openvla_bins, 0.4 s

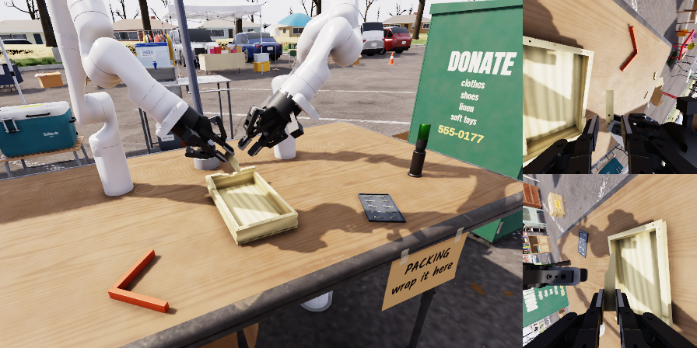R -96 -57 718, 71 55 43, -67 72 18, 15. L -25 -73 699, -66 73 18, -60 -37 -71, 31. Camera 460, -4 -90 -43

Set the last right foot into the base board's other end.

128 128 128 128 128 128 0 114 145 133 128 126 129 94
